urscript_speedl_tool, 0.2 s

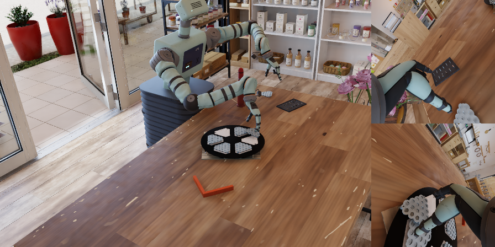R 266 926 1633, -20 98 -3, 34 4 -94, 81, tips 13 -11 103, 18 89 104, 4 90 106. L 453 861 2071, 0 100 0, -69 0 73, 61, tips 13 11 103, 13 -89 104, 5 -36 62. Base. Camera 1007, -3 48 88, 100 7 0

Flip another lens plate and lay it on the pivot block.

speedl(in_tool([0.068, 0.032, 0.039, 0.04, -0.06, 0.30]), a=5) # right
rq_move(0) # right
set_thumb([0.000, 0.000, 0.000]) # right
set_index([0.000, 0.000, 0.000]) # right
set_middle([0.000, 0.000, 0.000]) # right
speedl(in_tool([0.000, 0.000, 0.000, 0.00, 0.00, 0.00]), a=5) # left
rq_move(63) # left
set_thumb([0.000, 0.000, 0.000]) # left
set_index([0.000, 0.000, 0.000]) # left
set_middle([0.000, 0.000, 0.000]) # left
set_base([0.000, 0.000, 0.00])
